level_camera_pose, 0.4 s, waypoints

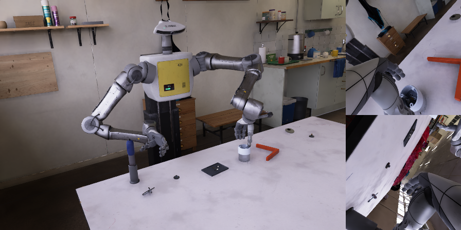R -141 550 1198, -37 14 -92, 93 2 -37, 89, tips 10 -2 134, 25 103 135, 6 104 135, -11 104 131. L 343 557 1285, 0 100 0, 17 0 -99, 84, tips 10 -1 134, 25 -100 136, 7 -101 136, -11 -101 132. Base. Camera 1427, -2 29 96, 100 7 0
R465638549463514408593502463089t500500500i500500500m500500500r500500500 L586639571500600500517500401084t500500500i500500500m500500500r500500500 B500500500

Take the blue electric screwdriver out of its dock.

R446635546454503411588510454089 L586639571500600500517500401083i501500500m500499500
